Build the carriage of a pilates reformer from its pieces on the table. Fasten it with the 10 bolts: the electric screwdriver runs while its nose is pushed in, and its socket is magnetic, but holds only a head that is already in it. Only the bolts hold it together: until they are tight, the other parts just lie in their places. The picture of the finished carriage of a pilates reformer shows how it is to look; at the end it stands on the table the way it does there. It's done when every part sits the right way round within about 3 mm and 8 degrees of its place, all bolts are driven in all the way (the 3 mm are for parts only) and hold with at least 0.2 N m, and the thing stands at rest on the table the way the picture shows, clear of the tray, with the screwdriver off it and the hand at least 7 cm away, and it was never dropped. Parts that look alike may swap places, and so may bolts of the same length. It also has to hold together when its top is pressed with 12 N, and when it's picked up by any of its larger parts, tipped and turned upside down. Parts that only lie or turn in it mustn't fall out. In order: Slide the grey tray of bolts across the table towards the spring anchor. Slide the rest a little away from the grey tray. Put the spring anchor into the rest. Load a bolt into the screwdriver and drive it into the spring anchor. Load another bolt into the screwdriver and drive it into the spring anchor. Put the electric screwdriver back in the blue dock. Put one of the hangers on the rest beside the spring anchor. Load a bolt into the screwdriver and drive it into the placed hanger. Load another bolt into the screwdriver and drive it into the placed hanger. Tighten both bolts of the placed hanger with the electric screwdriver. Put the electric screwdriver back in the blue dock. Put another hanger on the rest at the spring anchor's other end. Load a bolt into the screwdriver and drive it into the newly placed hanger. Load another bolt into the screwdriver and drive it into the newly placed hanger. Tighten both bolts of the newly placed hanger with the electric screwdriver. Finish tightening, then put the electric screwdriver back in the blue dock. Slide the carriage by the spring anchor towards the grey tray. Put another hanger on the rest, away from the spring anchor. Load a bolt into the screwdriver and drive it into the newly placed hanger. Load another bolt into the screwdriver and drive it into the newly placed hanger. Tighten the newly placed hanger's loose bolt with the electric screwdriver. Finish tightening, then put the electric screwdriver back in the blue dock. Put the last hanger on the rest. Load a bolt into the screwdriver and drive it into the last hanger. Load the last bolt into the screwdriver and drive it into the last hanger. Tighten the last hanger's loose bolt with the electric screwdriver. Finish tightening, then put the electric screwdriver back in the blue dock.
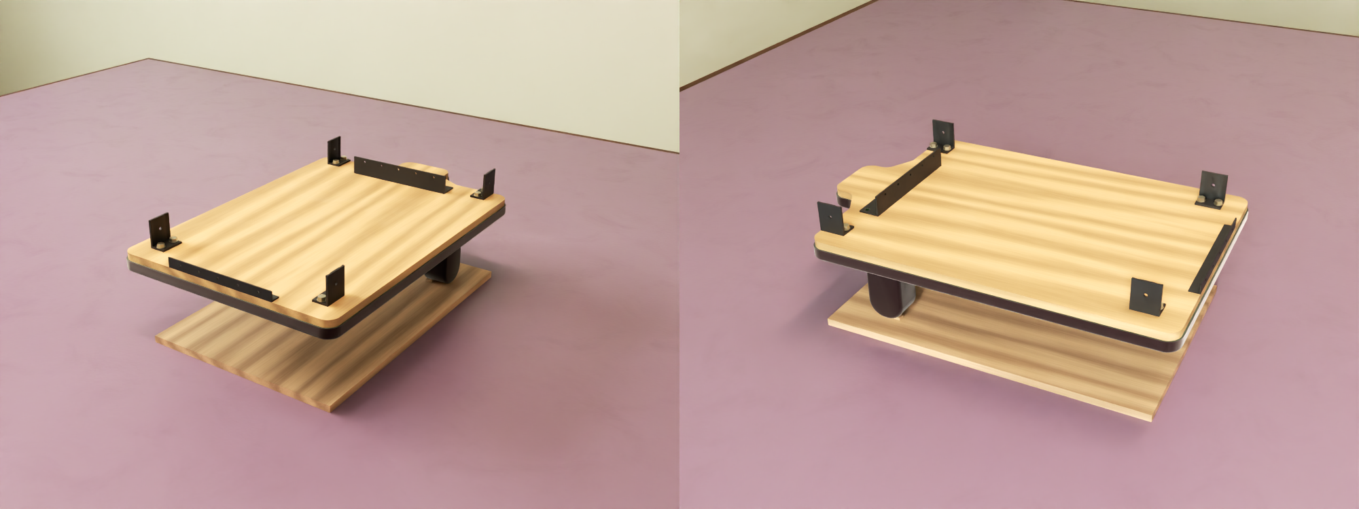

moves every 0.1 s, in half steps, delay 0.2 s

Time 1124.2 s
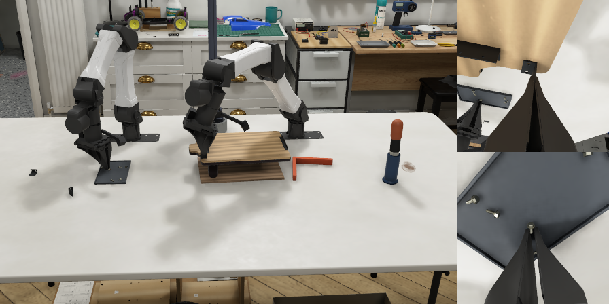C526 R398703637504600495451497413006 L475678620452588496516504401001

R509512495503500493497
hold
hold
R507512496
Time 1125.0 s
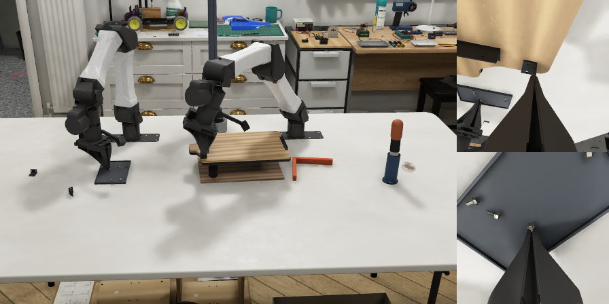C526 R398703637505600495451498413002 L475678620452588496516504401001

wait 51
L501530509509504495500
L505526504506502494500
L509522499505498492500
L511522498504498491500
L512524500
L512526500503498489500
L514526501
hold
hold
hold
hold
hold
hold
hold
hold
hold
hold
hold
hold
hold
hold
hold
hold
hold
hold
hold
hold
hold
hold
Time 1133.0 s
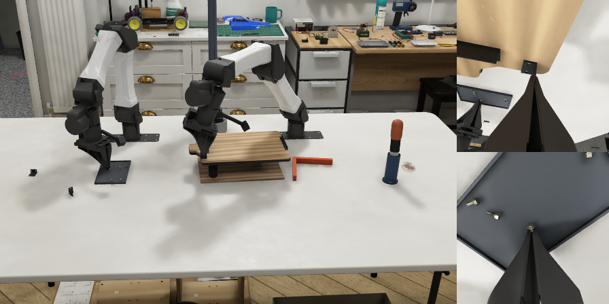C526 R399703637505600495451498413002 L475678620453588495516504401000

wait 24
L512524500
L512522500504498491500
hold
L513524499
L514526501505498488500
hold
hold
hold
L514526501
hold
hold
hold
hold
hold
hold
hold
hold
hold
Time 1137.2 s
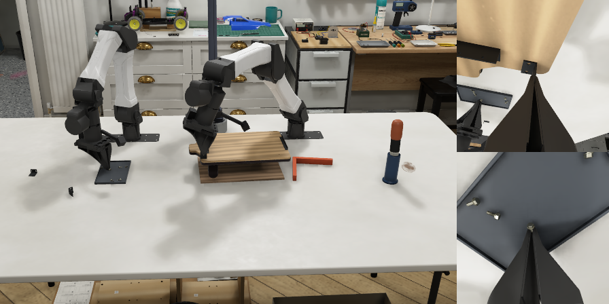C526 R399703637505600495451498413002 L475678620453588495516504401000

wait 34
L514524501
L515522502504498491500
hold
L515524502503498489500
L516526504505498488500
L518528503
L518530503
hold
hold
hold
hold
hold
hold
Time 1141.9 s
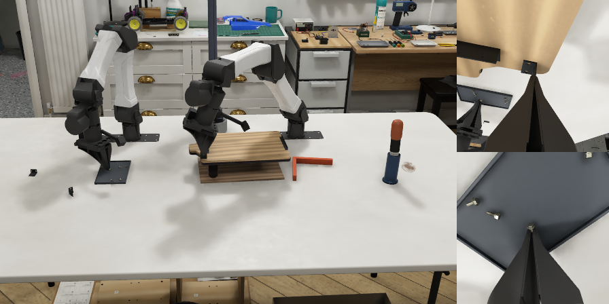C526 R399703637505600495451498413002 L475678620453588495516504401000

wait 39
L518526503
L518524503505496488500
hold
hold
L518526503
L521526504506496487500
L521528504
hold
hold
hold
hold
hold
hold
hold
hold
hold
hold
hold
hold
hold
hold
hold
hold
hold
hold
